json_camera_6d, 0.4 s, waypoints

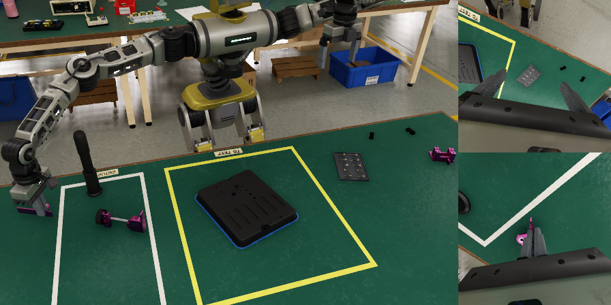R -531 165 1117, -1 80 60, -16 59 -79, 2. L 345 -294 1260, 0 80 60, 90 -26 35, 110. Base. Camera 841, 0 -80 -60
{"right": {"position": [-0.531, 0.165, 1.117], "rotation": [0.987, 0.102, -0.124, -0.160, 0.594, -0.789], "gripper": 0.002}, "left": {"position": [0.345, -0.294, 1.260], "rotation": [-0.441, -0.535, 0.721, 0.898, -0.263, 0.354], "gripper": 0.110}, "base": [0.000, 0.000, 0.000]}

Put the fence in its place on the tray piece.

{"right": {"position": [-0.389, 0.122, 1.114], "rotation": [1.000, -0.007, 0.016, 0.017, 0.596, -0.803], "gripper": 0.000}, "left": {"position": [0.345, -0.294, 1.260], "rotation": [-0.441, -0.535, 0.721, 0.898, -0.262, 0.354], "gripper": 0.110}, "base": [0.000, 0.000, 0.000]}
